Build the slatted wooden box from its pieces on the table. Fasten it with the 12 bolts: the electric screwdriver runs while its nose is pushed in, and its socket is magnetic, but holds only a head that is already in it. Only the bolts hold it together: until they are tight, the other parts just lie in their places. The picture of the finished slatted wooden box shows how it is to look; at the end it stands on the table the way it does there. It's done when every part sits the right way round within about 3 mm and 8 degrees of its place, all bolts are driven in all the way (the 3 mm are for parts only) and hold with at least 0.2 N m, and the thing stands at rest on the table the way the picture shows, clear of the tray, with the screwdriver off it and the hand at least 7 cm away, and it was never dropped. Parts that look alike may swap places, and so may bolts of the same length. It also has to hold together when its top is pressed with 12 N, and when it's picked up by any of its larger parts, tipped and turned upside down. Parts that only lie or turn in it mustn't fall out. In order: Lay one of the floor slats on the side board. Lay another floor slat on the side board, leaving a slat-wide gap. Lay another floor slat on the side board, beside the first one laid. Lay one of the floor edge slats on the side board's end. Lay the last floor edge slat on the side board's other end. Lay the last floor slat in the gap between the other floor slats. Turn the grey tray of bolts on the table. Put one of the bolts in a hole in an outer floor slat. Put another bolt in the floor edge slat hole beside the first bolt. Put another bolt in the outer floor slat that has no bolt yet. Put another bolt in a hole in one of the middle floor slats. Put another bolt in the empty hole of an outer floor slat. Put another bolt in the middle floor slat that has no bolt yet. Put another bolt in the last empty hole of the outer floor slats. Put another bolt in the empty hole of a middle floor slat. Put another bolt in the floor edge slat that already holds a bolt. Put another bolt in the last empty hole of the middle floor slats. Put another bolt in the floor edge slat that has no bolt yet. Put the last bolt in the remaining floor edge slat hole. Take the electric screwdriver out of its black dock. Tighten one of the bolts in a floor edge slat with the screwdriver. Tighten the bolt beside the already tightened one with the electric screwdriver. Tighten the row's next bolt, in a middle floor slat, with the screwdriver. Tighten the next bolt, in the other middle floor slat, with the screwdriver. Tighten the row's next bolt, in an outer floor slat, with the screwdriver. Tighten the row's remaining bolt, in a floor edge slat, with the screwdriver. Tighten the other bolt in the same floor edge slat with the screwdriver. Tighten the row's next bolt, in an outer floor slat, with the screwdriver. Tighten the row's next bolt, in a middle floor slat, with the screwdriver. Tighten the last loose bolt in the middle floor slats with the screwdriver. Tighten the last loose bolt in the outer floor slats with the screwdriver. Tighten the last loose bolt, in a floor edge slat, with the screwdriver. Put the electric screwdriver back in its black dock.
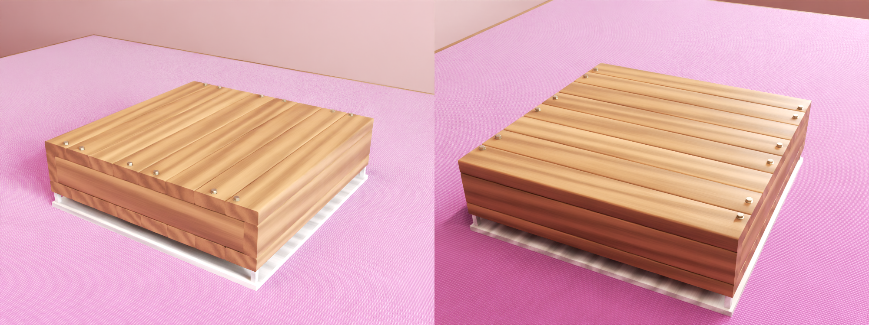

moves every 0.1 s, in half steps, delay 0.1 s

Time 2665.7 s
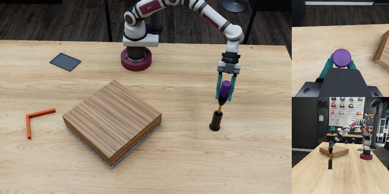C548 R574720441486579440403500523036

R500554500
R500550500
R500540500
R502530502
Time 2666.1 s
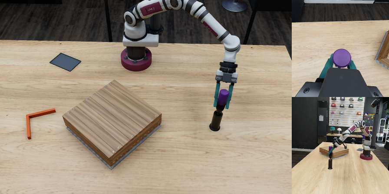C548 R574732441486579440403500523036

R500520502
R500512500
R500510500500500500522
R500508500
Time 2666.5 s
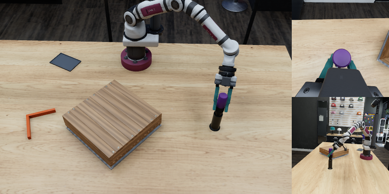C548 R574736441486579440403500523036

hold
hold
hold
R500502500
hold
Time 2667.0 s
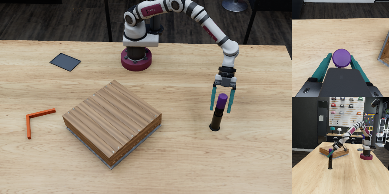C548 R574737441486579440403500523058

hold
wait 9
R500498502
R501490508
R503478517
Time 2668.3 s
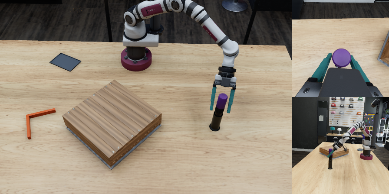C548 R574737441486579440403500523058

R506464525
R508452534
R510444536
R508442534
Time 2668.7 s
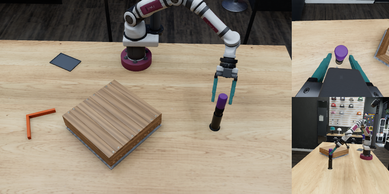C548 R575728447486579440403500522058

R507442530
R505442527
R504452521
R504464513
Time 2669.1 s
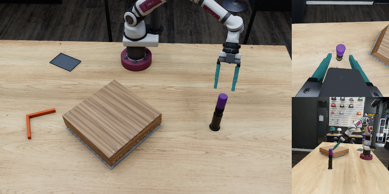C548 R577716454487579440403500522058

R501480506
R500494502
hold
hold
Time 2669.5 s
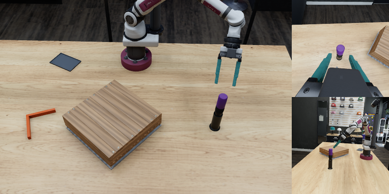C548 R577712455486579440403500523058

hold
hold
hold
hold
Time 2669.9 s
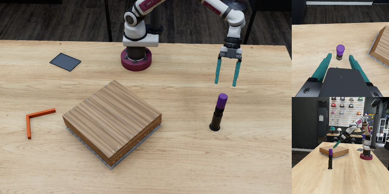C548 R577712455486579440403500523058

hold
hold
hold
hold
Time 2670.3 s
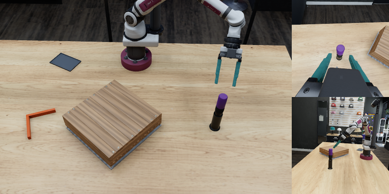C548 R577712455486579440403500523058

done
